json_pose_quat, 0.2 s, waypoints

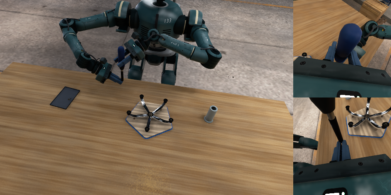R 442 -140 110, -3 86 -51, 100 3 0, 3. L 453 -142 241, 53 -70 -47, -80 -61 0, 31. Base. Camera 1185 67 808, -68 -5 -73, -15 99 6
{"right": {"position": [0.442, -0.140, 0.110], "rotation": [0.355, -0.607, -0.623, -0.343], "gripper": 0.003}, "left": {"position": [0.453, -0.142, 0.241], "rotation": [0.229, 0.769, -0.381, 0.460], "gripper": 0.031}, "base": [0.000, 0.000, 0.000]}

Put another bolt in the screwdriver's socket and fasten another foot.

{"right": {"rotation": [0.355, -0.607, -0.623, -0.344], "gripper": 0.013}, "left": {"position": [0.452, -0.142, 0.241], "rotation": [0.230, 0.769, -0.380, 0.460], "gripper": 0.000}}
